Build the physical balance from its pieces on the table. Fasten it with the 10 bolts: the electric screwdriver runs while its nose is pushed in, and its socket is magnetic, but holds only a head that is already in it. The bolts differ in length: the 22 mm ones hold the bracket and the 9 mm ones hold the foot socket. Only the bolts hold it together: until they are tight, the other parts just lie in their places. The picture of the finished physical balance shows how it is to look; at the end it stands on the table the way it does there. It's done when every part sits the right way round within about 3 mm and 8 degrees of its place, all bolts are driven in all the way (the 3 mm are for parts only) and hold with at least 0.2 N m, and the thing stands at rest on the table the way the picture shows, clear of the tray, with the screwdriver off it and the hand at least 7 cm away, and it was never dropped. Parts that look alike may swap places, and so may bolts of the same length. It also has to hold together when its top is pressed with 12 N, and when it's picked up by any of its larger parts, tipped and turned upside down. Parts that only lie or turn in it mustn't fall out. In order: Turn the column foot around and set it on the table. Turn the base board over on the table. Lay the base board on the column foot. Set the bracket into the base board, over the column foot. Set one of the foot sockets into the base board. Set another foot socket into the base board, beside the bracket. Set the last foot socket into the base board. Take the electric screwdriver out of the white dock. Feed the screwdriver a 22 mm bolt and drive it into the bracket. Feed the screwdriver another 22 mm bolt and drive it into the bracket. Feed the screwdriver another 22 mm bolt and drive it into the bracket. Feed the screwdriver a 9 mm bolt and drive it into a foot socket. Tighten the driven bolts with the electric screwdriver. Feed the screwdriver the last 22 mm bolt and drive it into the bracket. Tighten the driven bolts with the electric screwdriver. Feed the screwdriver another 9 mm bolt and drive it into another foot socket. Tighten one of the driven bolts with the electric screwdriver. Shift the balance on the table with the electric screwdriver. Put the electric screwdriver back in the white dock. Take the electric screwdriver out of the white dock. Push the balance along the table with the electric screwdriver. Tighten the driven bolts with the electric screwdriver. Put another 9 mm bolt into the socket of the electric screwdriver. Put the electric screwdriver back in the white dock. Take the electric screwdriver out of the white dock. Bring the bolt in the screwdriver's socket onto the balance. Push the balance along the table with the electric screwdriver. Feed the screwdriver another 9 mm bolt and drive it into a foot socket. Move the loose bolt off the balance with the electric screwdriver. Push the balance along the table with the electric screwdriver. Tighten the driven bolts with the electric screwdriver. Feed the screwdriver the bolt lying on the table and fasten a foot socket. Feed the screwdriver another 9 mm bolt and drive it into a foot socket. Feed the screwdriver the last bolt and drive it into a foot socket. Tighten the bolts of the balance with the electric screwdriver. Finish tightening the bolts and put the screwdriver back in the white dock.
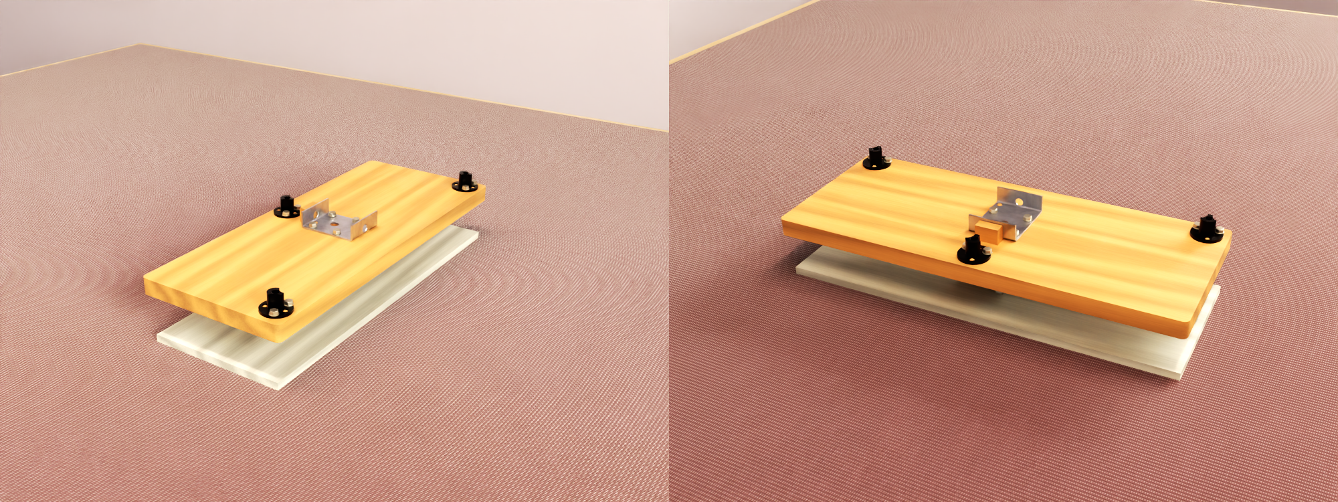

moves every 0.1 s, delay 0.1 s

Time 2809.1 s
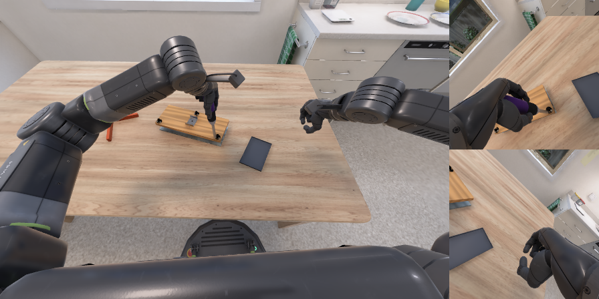C557 R572594337499600500494500600001t517535606i518559607m506543574r490540566l479539560e636539265 L493584346499600496483496402022t515473624i524436625m506435625r490457556l478458551e416560304 E497553

Lt496471489i498515495m500514494
Lt485479492i498515495m501515493
Lt482484494
Lt481484493i499513495
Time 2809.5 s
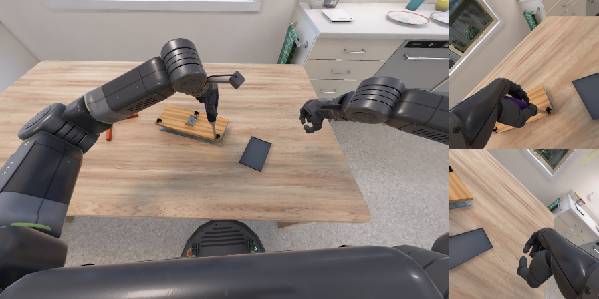C557 R572595337499600499494500600001t517535606i518559607m506543574r490540566l479539560e636539265 L493585346500600496483496401010t530463621i523438624m505437625r489458556l478458551e415561304 E497553

L497503498t479485494i499511496m500513494
L497501498t478485494i499509497
L497499498t479485494i498508497m499512494
L497499498t479485494
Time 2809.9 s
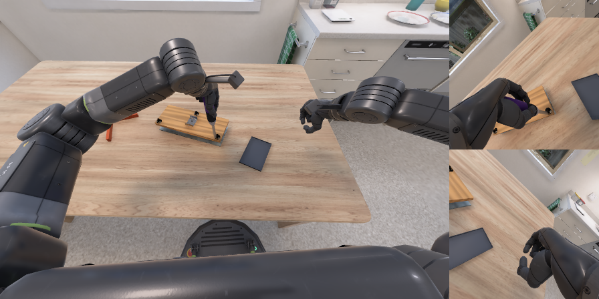C557 R572595337499600500494500600001t517535606i518559607m506543574r490540566l479539560e636539265 L493584346501600496483496402012t528466622i524440624m506437625r489457556l478458551e415561304 E497553

L497499499t480486494i499507498
Lt480486494
hold
L497501498i499506498m501512495
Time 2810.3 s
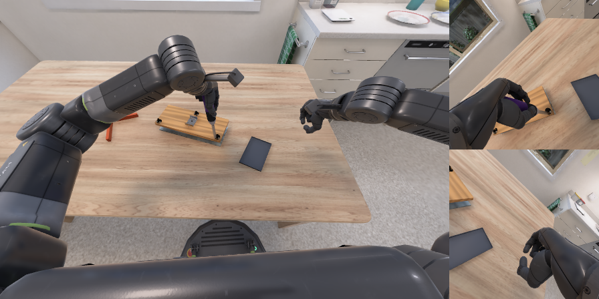C557 R572594337499600499494500600001t517535606i518559607m506543574r490540566l479539560e636539265 L493584346501600496483496402012t528466622i524440624m505437624r489457556l478458551e415561303 E497553

hold
L497502498t493493498i499503499m500507497
Lt498498500i500501500m499502500r500501500
Lt500501500i500499500m499500500r500501500
